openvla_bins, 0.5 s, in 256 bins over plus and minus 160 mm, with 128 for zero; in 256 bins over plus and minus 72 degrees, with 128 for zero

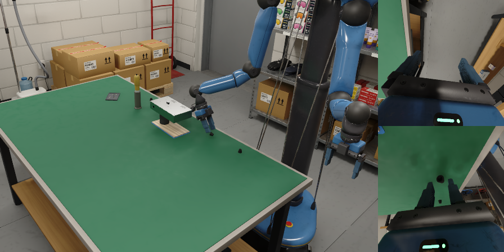R 118 16 1910, 36 92 14, 63 -35 69, 36. L 550 151 1249, -3 88 48, 66 38 -65, 94. Base. Camera 965, 3 -88 -48

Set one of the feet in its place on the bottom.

129 141 134 128 132 130 97 128 128 128 128 128 128 255 128 128 128
